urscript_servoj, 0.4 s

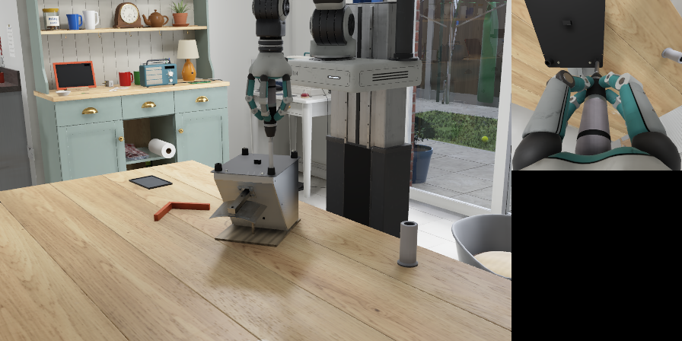R joints -33 26 108 -1 46 -38, 493 276 340, 2 -1 -100, 31 95 0, 25, tips 0 -21 146, 19 -7 147, 12 16 146, -12 16 146, -20 -7 147. Torso joints 835. Base. Camera 1339 1481 571, -54 -81 -24, -83 56 -2
servoj([-0.5735, 0.4477, 1.8813, -0.0185, 0.7979, -0.6640])
rq_move(215)
set_thumb([0.000, -0.021, 0.146])
set_index([0.019, -0.007, 0.147])
set_middle([0.012, 0.016, 0.146])
set_ring([-0.012, 0.016, 0.146])
set_little([-0.020, -0.007, 0.147])
set_torso([0.835])
set_base([0.000, 0.000, 0.0000])

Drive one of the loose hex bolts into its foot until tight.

servoj([-0.5778, 0.4470, 1.8816, -0.0195, 0.7971, -0.6592])
rq_move(239)
set_thumb([-0.003, -0.001, 0.135])
set_index([-0.007, -0.001, 0.130])
set_middle([-0.001, -0.002, 0.133])
set_ring([0.003, -0.007, 0.129])
set_little([0.010, -0.001, 0.126])
set_base([0.000, 0.000, -0.0001])
